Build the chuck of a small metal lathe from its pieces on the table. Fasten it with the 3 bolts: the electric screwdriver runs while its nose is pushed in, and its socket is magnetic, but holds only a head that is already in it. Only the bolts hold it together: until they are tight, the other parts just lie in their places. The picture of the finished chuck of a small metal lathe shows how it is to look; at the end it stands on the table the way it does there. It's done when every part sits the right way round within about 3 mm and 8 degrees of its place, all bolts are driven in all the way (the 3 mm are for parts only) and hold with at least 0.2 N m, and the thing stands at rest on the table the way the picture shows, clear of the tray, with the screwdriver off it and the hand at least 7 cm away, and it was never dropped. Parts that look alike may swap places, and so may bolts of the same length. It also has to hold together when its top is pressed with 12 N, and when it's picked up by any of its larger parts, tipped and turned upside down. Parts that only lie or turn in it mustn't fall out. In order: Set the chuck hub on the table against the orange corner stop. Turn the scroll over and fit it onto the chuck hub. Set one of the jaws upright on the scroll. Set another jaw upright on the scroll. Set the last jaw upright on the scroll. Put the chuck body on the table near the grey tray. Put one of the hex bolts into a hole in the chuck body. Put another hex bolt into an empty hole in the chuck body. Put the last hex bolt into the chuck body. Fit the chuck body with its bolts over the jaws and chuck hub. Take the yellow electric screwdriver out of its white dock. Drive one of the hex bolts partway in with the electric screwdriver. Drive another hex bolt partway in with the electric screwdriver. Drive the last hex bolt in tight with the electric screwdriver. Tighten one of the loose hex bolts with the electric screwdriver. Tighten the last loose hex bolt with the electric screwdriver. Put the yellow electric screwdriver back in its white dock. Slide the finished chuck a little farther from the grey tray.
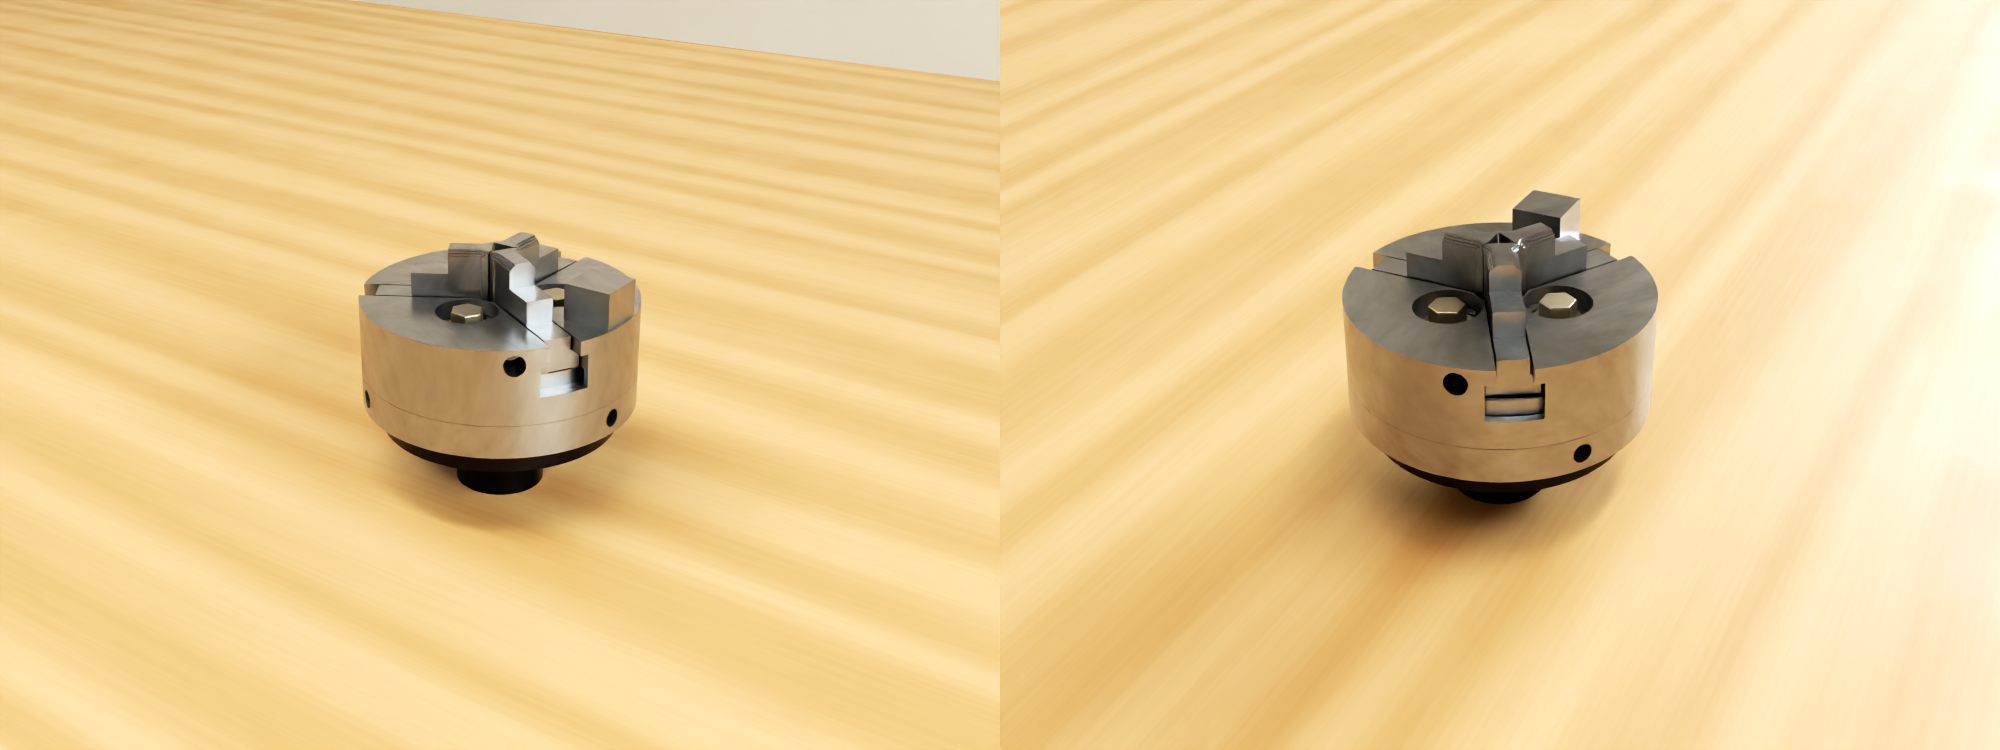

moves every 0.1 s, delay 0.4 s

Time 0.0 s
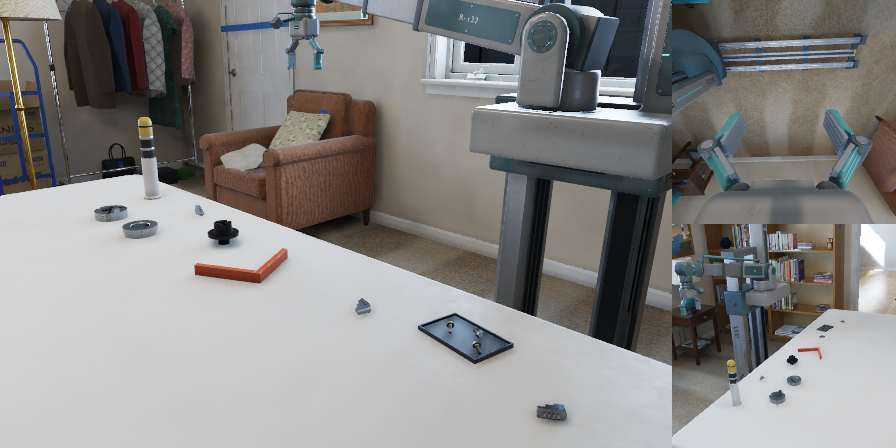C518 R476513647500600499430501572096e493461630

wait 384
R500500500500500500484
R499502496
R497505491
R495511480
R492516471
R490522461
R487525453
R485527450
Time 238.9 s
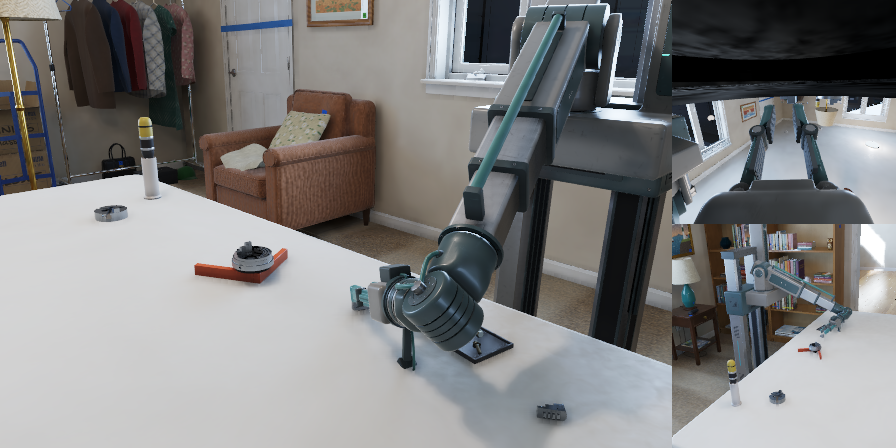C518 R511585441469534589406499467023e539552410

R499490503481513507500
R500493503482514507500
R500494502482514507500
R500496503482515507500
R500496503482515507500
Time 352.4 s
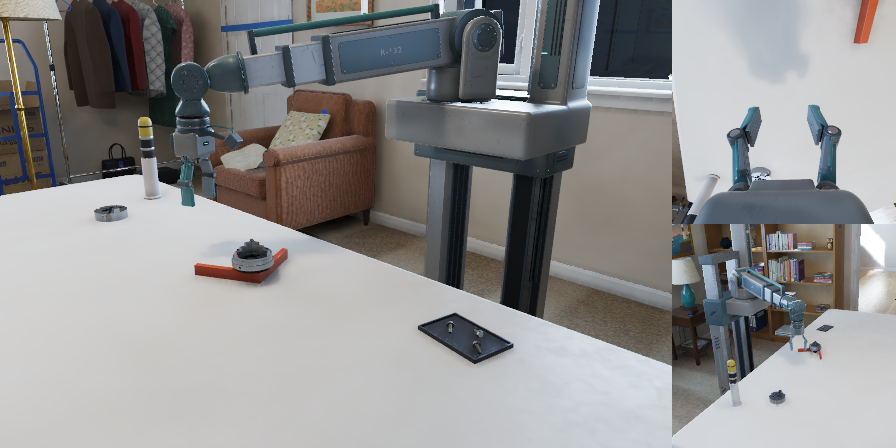C518 R422570524501600501464501407060e446510530

B500436500
B499441500
B500447500
B501454500
B500461500
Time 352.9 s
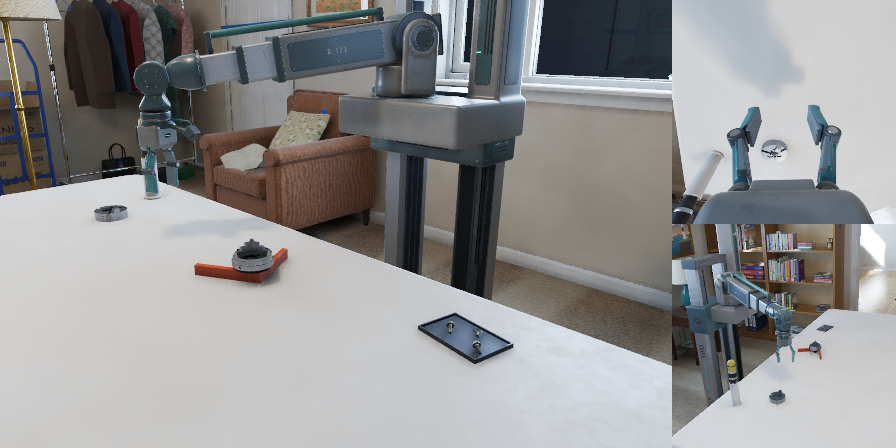C518 R397571550501600501464501407060e421510556

B499469499
B500478500
B501487500
hold
hold
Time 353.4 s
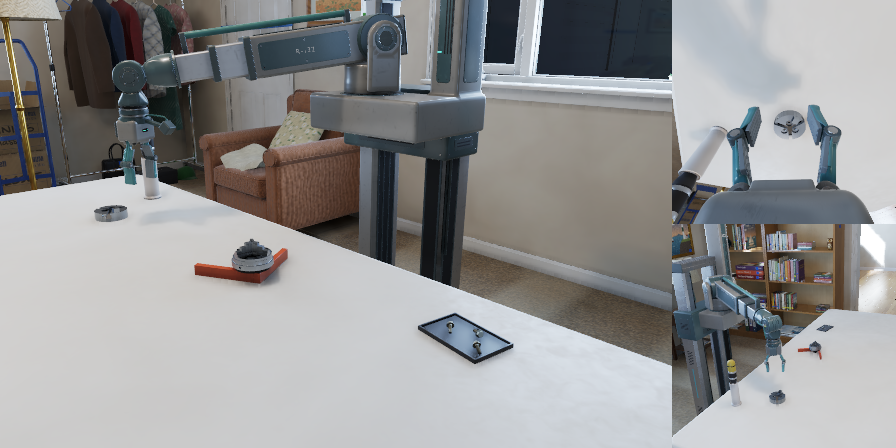C518 R381570567501600500464501407060e405510573

hold
hold
hold
hold
hold
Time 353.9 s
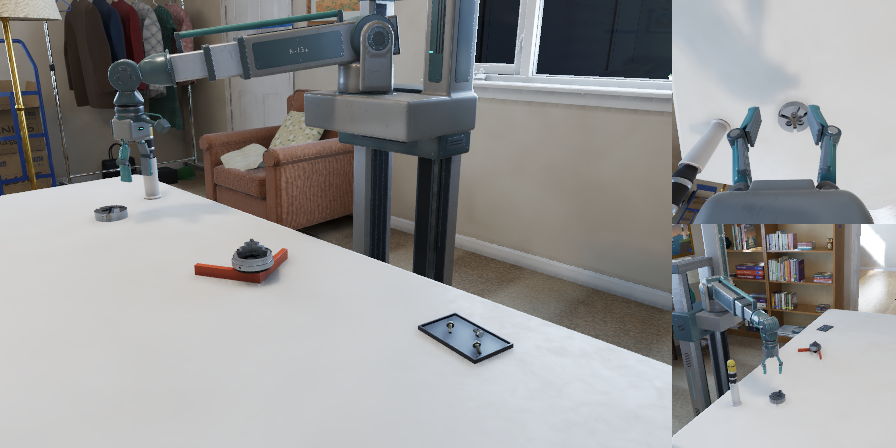C518 R379570569501600501464501407060e403510575

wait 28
R500500500500500500536
R499501500500502500500
R498501500500504500500
R495503500500509500500
R493505499500513500500
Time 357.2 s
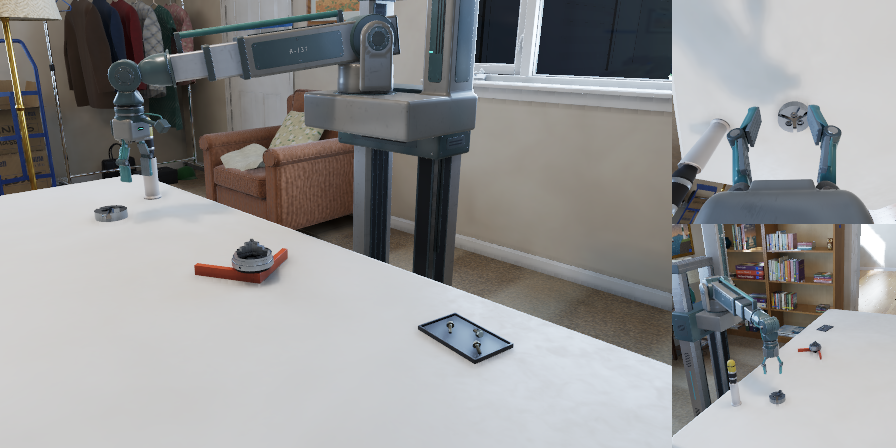C518 R379570569501600501464501407060e403510575

R491507499500518500500
R489509499500522500500
R488510500500524500500
R488510499500524500500
R488510499500524500500
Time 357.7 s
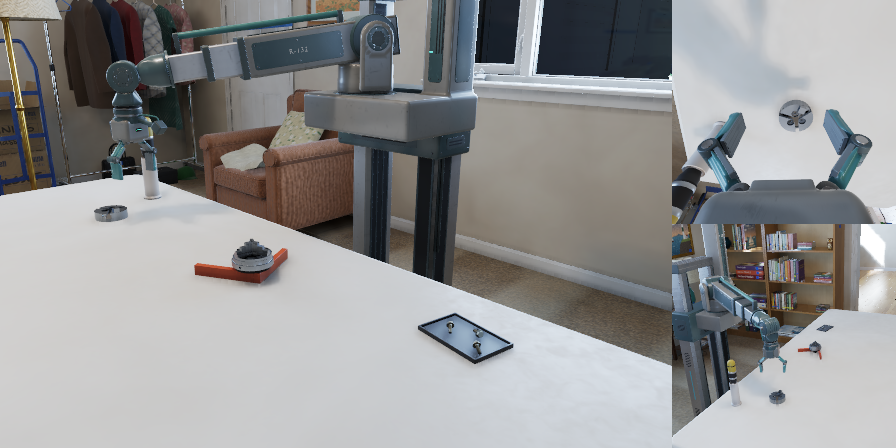C518 R377571569501600501454501411096e401511575

R489510499500524500500
R488510500500525500500
R489510500500525500500
R488509499500524500500
R488510499500524500500
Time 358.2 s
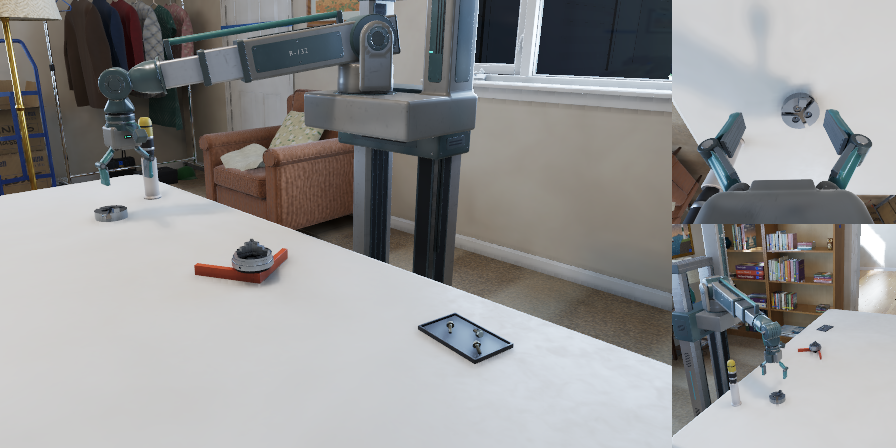C518 R372576569501600500425501434096e396515574

R487510499500524500500
R488510499500524500500
R488510499500524500500
R489510500500524500500
R489509500500524500500
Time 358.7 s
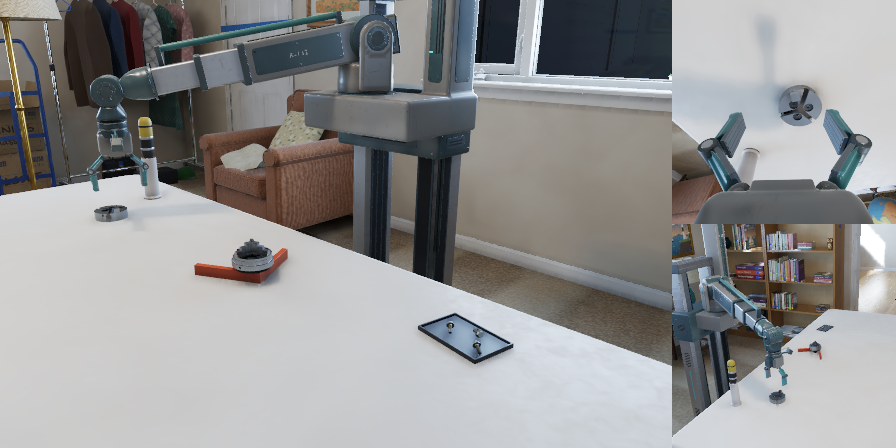C518 R367580568501600500406501465096e390519574

R489508500500522500500
R490506499500518500500
R493505499500513500500
R496503500500508501500
R498501500
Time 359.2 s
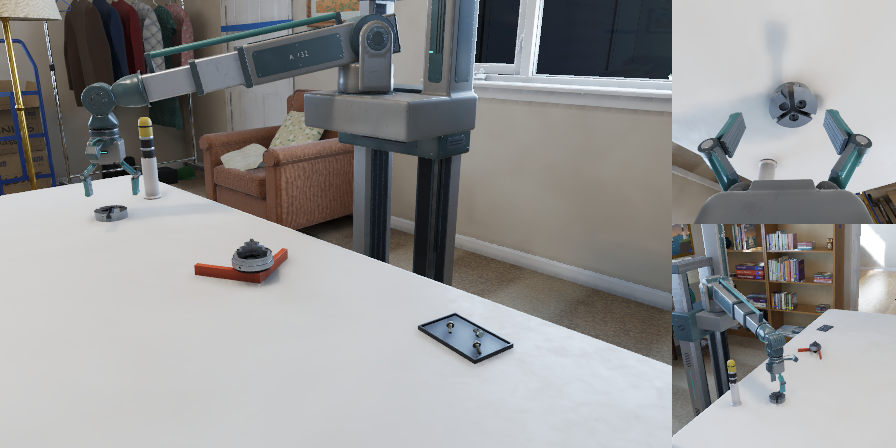C518 R363584568501600500400501496096e385522574

hold
hold
hold
hold
hold
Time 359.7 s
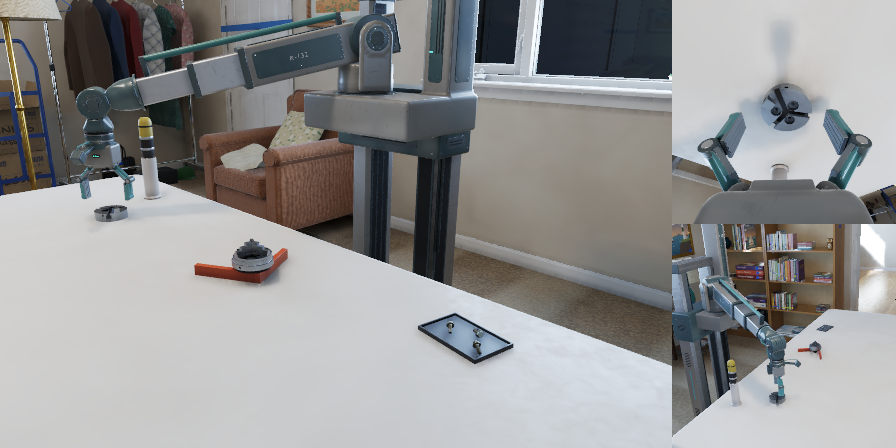C518 R361585568500600500401500512096e384523573

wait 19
R500501501500500500496
R500503503
R499507505
R499512507500500500506
R499517508
R500519507
R500518504
R500516502
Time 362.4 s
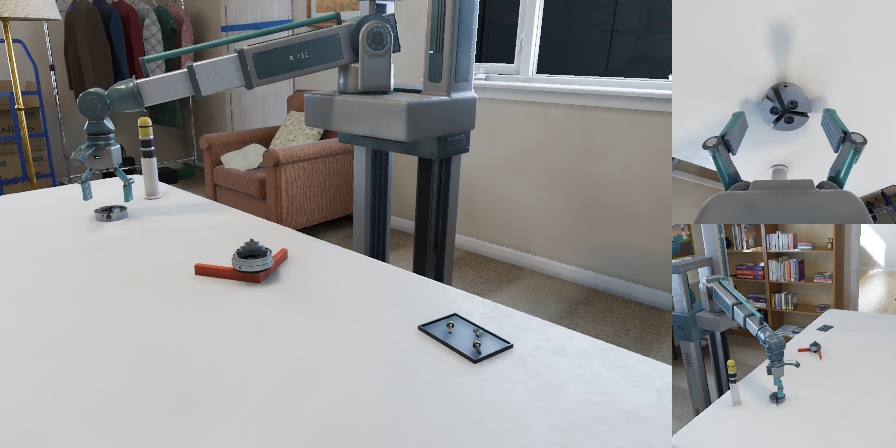C518 R361587569500600500401500511092e384525574

R500513500
R500509500
hold
hold
R500500500500500500472
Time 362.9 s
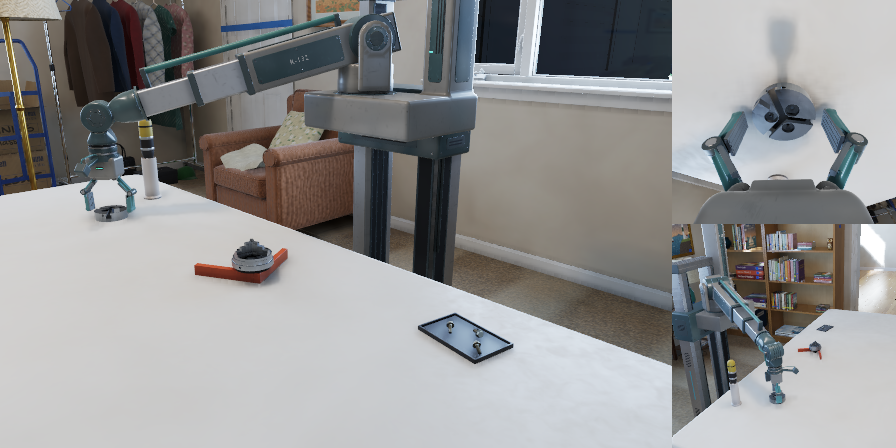C518 R361595571500600500401500511092e383531576

hold
hold
hold
hold
hold
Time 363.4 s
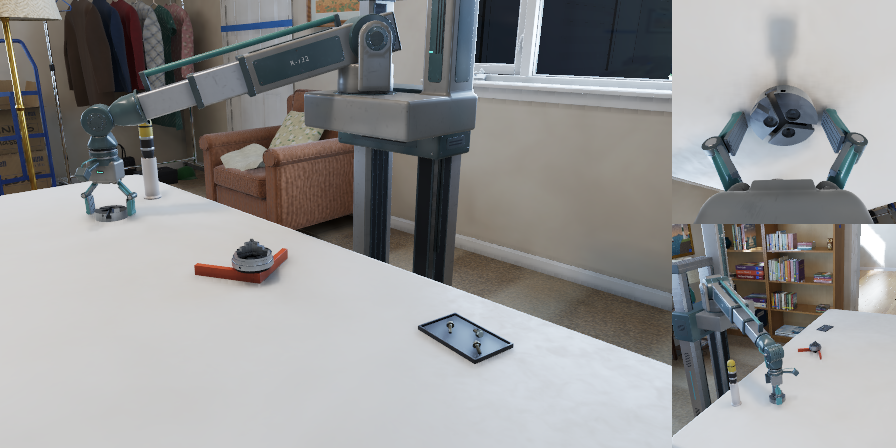C518 R361596571500600500401500511084e383532576

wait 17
R500499500
R500493500
R502486499
R509478493
R518472485
R529469476
